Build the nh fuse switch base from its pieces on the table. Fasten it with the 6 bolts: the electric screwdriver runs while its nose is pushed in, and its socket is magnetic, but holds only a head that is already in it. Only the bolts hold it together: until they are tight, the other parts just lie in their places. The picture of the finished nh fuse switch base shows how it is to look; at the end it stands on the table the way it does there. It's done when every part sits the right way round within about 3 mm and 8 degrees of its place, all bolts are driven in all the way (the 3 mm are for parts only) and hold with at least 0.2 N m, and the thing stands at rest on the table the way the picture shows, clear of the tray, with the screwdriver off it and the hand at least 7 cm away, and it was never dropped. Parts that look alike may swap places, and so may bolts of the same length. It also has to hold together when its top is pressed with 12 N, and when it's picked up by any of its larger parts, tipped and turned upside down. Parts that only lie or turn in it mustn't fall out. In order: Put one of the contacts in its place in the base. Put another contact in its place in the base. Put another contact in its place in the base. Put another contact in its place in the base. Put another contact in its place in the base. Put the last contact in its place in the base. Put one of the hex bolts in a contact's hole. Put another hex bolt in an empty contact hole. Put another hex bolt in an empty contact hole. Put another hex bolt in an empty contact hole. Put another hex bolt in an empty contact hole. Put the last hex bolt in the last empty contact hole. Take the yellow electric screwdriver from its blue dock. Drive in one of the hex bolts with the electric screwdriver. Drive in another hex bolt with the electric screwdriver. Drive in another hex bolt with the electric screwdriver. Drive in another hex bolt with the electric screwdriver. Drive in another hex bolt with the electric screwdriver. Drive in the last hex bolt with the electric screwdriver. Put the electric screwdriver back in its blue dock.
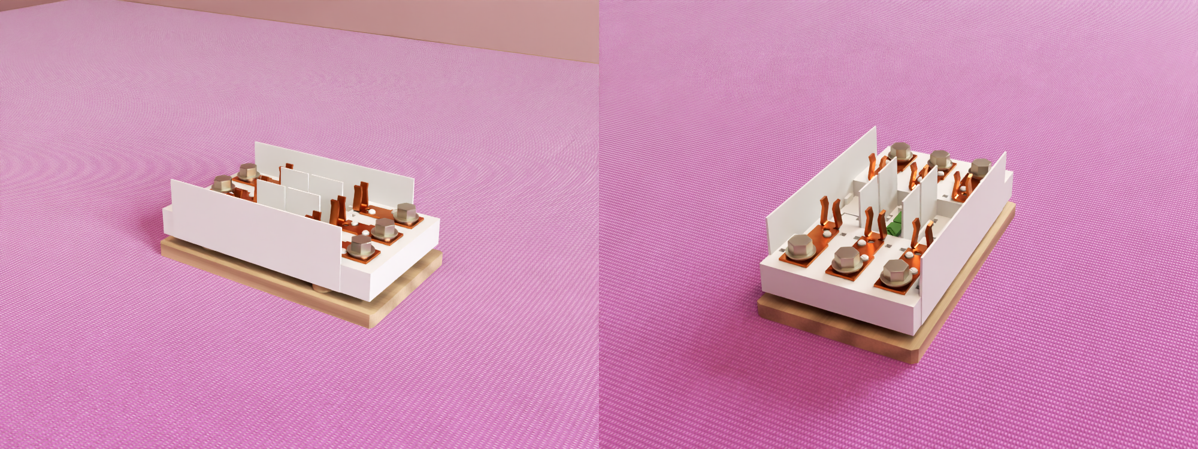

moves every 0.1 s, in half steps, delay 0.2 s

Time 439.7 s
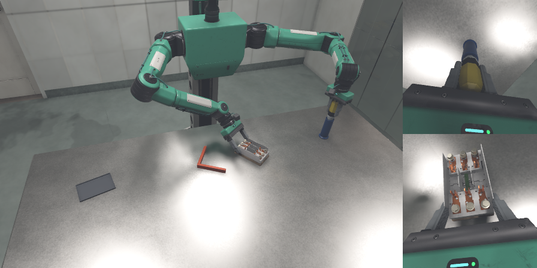C541 R557733494556569454437500423079e448649497 L662701519500600500449500586033e679652611

L498462500
L496460500
L496462502
L498464502e500486496
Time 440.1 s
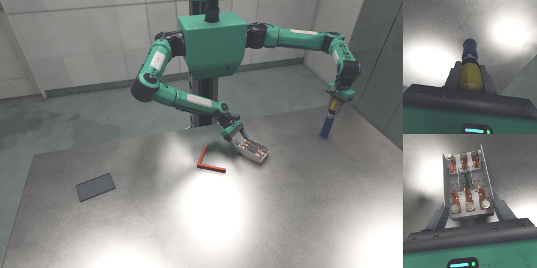C541 R557733494556569454437500423079e448649497 L662697519500600500449500586033e679651610

L498464502
L498462500
L498462500
L498462500
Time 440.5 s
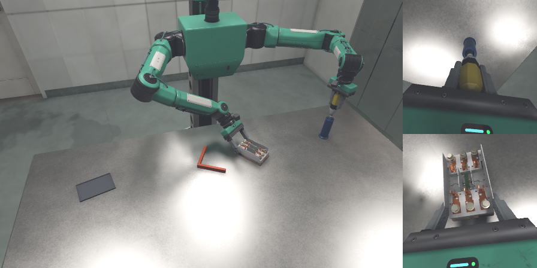C541 R557733494556569454437500423079e448649497 L662690519500600500449500586033e679649610

L498464500
L498464500
L498464500
L496462500
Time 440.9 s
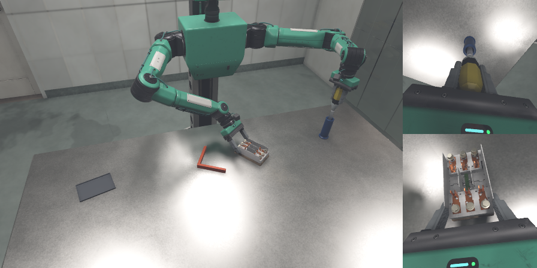C541 R557733494556569454437500423079e448649497 L662682519500600500449500586033e678647609

L496462500
L498462500
L498464500
L498464500
